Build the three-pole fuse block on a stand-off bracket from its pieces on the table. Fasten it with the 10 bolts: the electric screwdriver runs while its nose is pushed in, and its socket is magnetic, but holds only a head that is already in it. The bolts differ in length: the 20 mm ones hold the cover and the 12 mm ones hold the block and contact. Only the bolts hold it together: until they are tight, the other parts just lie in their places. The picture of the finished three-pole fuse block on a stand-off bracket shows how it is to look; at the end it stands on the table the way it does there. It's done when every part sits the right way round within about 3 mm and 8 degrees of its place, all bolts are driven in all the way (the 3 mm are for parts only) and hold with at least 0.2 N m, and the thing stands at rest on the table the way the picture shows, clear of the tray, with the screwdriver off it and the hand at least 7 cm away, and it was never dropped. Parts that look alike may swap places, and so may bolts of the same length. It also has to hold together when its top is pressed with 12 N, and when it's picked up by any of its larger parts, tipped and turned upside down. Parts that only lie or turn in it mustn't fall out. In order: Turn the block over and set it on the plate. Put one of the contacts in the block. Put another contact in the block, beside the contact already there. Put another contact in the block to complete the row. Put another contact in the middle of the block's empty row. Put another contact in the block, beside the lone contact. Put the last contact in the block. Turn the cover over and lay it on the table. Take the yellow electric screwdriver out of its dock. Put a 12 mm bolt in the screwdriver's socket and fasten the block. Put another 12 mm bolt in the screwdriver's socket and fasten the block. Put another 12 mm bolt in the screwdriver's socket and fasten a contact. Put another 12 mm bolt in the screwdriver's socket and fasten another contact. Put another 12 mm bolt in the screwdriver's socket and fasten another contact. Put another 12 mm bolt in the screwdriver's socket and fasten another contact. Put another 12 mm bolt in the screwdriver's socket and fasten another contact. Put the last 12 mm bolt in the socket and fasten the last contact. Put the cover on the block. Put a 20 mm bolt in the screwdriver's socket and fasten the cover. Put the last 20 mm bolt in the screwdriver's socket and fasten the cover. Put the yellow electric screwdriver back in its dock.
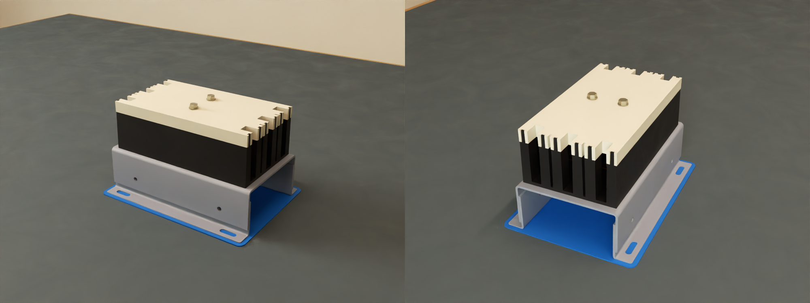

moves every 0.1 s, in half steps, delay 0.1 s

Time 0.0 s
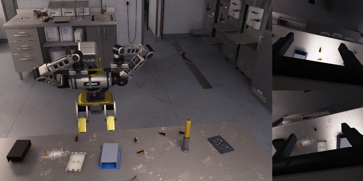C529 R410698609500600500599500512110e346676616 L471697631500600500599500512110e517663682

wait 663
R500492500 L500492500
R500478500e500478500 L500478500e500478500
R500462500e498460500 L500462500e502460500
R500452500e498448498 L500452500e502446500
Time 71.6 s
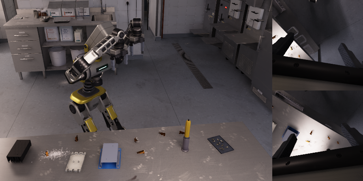C529 R475670627501600500562500578110e426649585 L503669686501600499563500578110e503636753

R501502496 B556500499
L500500498 B556500498
B550500498
B540500499
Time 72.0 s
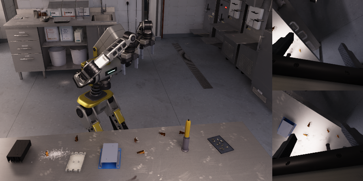C529 R491671613500600500563500578110e440649574 L520669672500600499563500578110e518636741

B525500500
R497498504 B510500500
L497498506
R497498504
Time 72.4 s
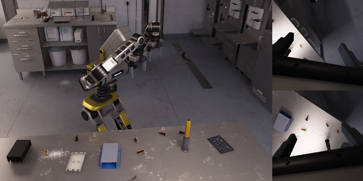C529 R501671605500600500563499578110e449649566 L529669664500600500563500578110e527636733

hold
hold
hold
hold
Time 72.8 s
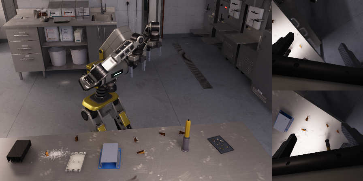C529 R500670605500600500563499578110e449649566 L529669664500600499563500578110e527636734

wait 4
B500500498
R496500497500502500500 L501500496500502500500 B500500492
R491500492500504500500 L500500490500504500500 B500500482
R486500487500506500500 L498500479500506500500 B500500472
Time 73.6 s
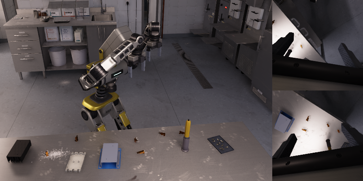C529 R498670603500600500566500575110e446649566 L529669661500600499566500575110e529635730

R481500484500508500500 L496500475500508500500 B500500462
R479500484500508500500 L495500475500508500500 B500500454
R478500486500508500500 L495500475500508500500 B500500446
R480500488500508500500e475498493 L494500477500508500500 B500500438
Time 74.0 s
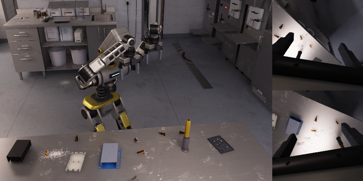C529 R484671594500600500579500561110e428650564 L525669645500600500579500561110e536634714

R479498490500508500500 L494500479500508500500 B500500432
R481498492500506500500 L493500482500506500500 B500500427
R485500493500506500500 L492500486500506500500 B500500423
R489500496 L494500489 B500500420
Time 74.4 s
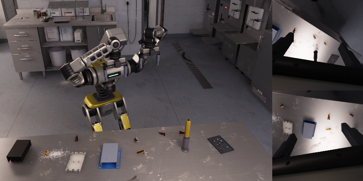C529 R463670586501600500592500538110e401650570 L516669624500600500592500538110e542632689

R490500498500504500500 L494500491498502500500 B500500419
R494500499 L495500495498502500500 B500500419
L498500498500502500500 B500500420
L502500500 B500500422
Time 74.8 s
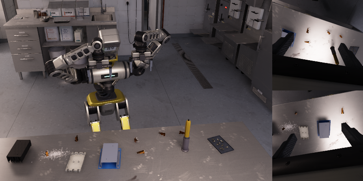C529 R441670584501600500599499513110e377650584 L502669607500600499599500513110e543632664

R504500501500498500500 L504500503 B500500426
R508500501 L505500505500498500500 B500500431
R512500500500496500500 L509500508500496500500 B500500437
R515500497500494500500 L513500508500494500500 B500500443
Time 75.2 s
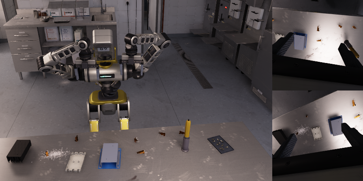C529 R426670586501600500600499495110e365650595 L490669598500600500600500495110e541632648

R517500495500494500500 L515500509500494500500 B500500451
R519500495500494500500 L519500510500494500500 B500500460
R521500496500492500500 L520500512500492500500 B500500470
R523500494500492500500 L522500512500492500500 B500500480
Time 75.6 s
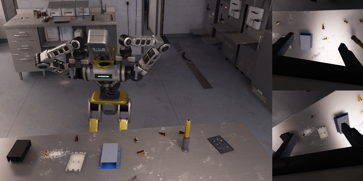C529 R418670588501600500599499486110e357650608 L483669594500600500599500486110e540633635

R526500493500492500500 L524500513500490500500 B500500490
R526500493500492500500 L524500513500490500500
R521500494500492500500 L520500512500492500500
R515500497 L513500508
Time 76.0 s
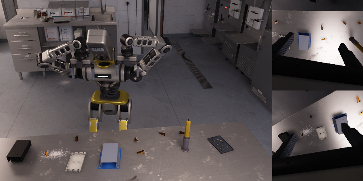C529 R422670587501600500600499491110e361649607 L487669596500600500600500491110e543635636

R507500497500498500500 L505500505500498500500
hold
R502500500 L502500500
hold
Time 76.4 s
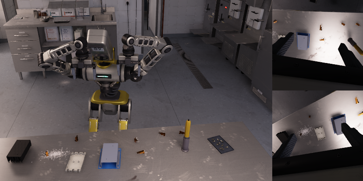C529 R423670586501600500600499492110e362649607 L488669596500600500600500492110e544636637

hold
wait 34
L502500500
L509498498498496502500
L517498495498490502500
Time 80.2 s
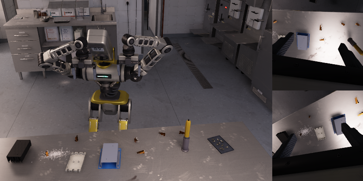C529 R423670587501600500600499492110e362649607 L488669596500600499600500492110e544636637

L525496495497484504500e511506516
L534494494495480503500
L542494493493476505500e521512528
L550496491495472507500
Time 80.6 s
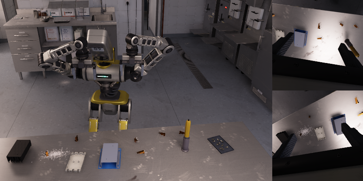C529 R423670587501600500600499492110e362649607 L494668595498600496600503505110e548638641

L558498492494468509500e528524534
L564500494494466509500e529528540
L570504497494462511500e534534539
L574510497495460513500e538542536
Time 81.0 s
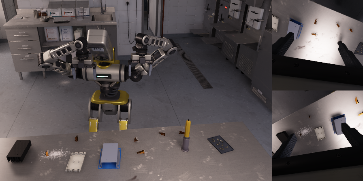C529 R423670587501600500600499492110e362649607 L507668593492599491595510528110e555645649

L576516496497460516500e537548533
L574524497499460518500e535554531
L570532497501460518500
L564540495505462519500e534564516
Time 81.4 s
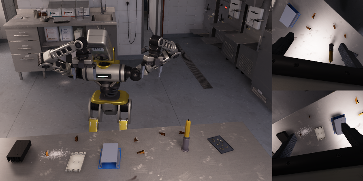C529 R423671586501600500600499492110e362649607 L521671593484598486583521552110e561653654

L558548492507464520500e530564512
L547554490509468520500
L535560486511472520500
L522564480513474519500
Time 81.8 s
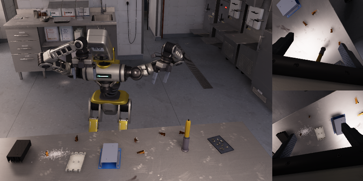C529 R423670587501600500600499492110e362649607 L534681591473595484562530573110e569669656

L509562475514478515500e513560476
L497562473514484513500e511562461
L486560467517486509500e507558450
L474554463515490505500
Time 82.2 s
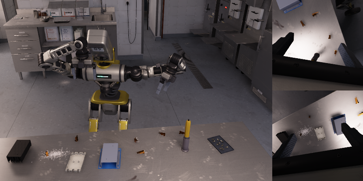C529 R423670587501600500600499492110e362649607 L536696585462592489544528585110e572686648

L466550463516492501500
L460540464513494498500e491532437
Re500500500 L458534466511496494500e489514441
L455528467510498490500e486502443
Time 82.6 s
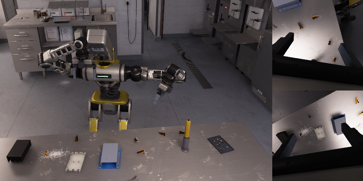C529 R423670586501600500600499492110e362648606 L528706577462592497539519590110e571693636

L452520465511498484500e480498429
Re502500500 L454514465507498483500e479486437
L462516475503498482500e480486452
L467506478502498480500e480482454
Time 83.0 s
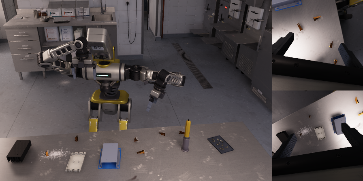C529 R423671586501600500600499492110e362649606 L519711570472596502539509592110e566691622

Re502500500 L469504478502498480500e479476458
L475504481499496482500
L483500485497496481500e481478472
L484496487497498483500
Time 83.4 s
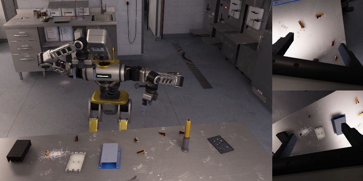C529 R423671586501600500600499492110e362649607 L513711566487599502537503593110e562686614

L488496490497498485500e485476481
L492498490498498487500
L493498493498498489500e492482490
L497500495499498494500
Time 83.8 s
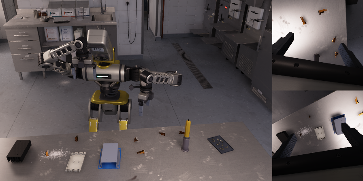C529 R423670587501600500600499492110e362649607 L510711564498600501536500593110e559682611

L498498498498498498500
hold
hold
hold
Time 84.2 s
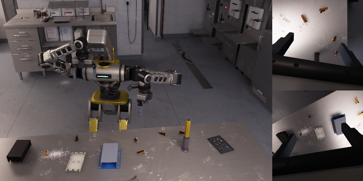C529 R423670587501600500600499492110e362649607 L510710563499600500535500594110e559681610

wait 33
R498502500500502500496 L496502499500498500496
R481514492500516500500e479494514 L474508497502486511500
R462530483500532500500e460490529 L446518494504472523500
R442542475500548500500 L422524494510458536500
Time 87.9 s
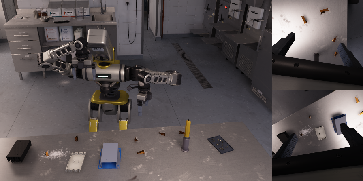C529 R420673585501600500599499484106e358648610 L506712563494600500528501596106e558682609

R432552469500558500500e441518524 L405528495514450543500
R427556466500564500500 L400528492520446546500
R425556468500566500500 L398530489524446547500
R426558470500566500500 L398530489530448548500
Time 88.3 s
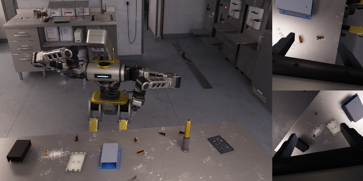C529 R406684579500600500582500443106e345653614 L487718561463593504492492599106e557687607

R429560469500564500500 L400528492534450547500e496526491
R429560469500564500500 L401526494538452548500
R425560468500564500500 L399526494540456546500
R425562466500564500500 L400528492545460545500
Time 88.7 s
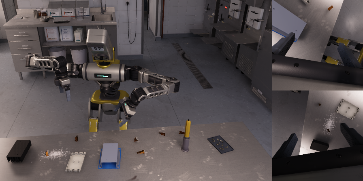C529 R390697572501600500546500411106e335660618 L465724560432573507466460585106e555694604

R427562466500564500500e472528519 L400526490549464546500
R427560466500564500500 L400526492552468546500
R427558466500564502500 L402524490555472545500
R427560466500566500500 L406524489555476545500e453570477
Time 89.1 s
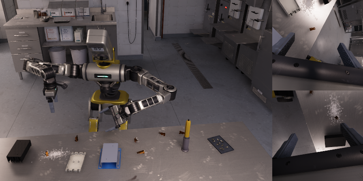C529 R374710565501600500500500400106e330667622 L444729558411544510468422553106e547707598

R429560469500566500500 L414524490553482542500
R428560471500564500500 L425522490548486537500
R428560471500564502500 L434516492541492532500
R426560470500564502500 L448512495534496525500
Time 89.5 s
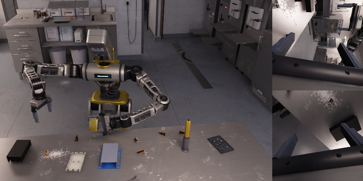C529 R358723558501600500452501412106e326673623 L426734556401512509489402516106e536722595

R428560472500564500500 L462510497525498519500
R426558470500564500500e499518496 L478506498514498511500
R427556468500564502500 L492502499
R429554469498562502500
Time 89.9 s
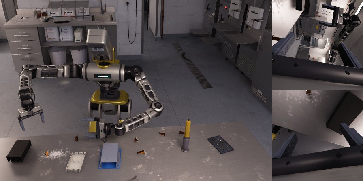C529 R342736552501600501417501445106e326677622 L419736555400499509501400500106e530728595

R432554469498560502500
R440548473500552500500
R449542478500544500500
R461532483498534502500
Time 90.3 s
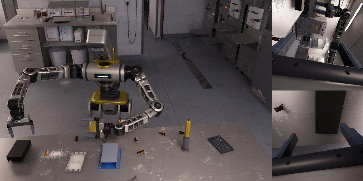C529 R328747546501600501401501484106e328683617 L419736555400500509500400500106e530728595

R470524486498526502500
R485514493500514500500
R496504497500506500500
hold
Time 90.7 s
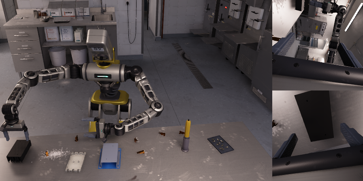C529 R323751544501600500400501500106e330685615 L419736555400500509500400500106e530728595

hold
hold
hold
R500500500
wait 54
R498510502
R497532506
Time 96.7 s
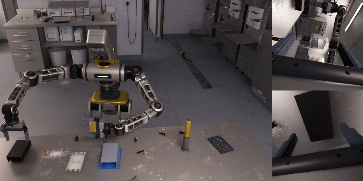C529 R323751544500600500400500500106e329685615 L419736555400500509500400500106e530728595

R497552508
R497560506500498500500
R497558504
R500550502
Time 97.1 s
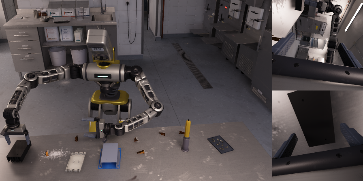C529 R322762545500600500400500500106e329690615 L419736555400500509500400500106e530728595

R502538500
R502528500
R500518500
hold
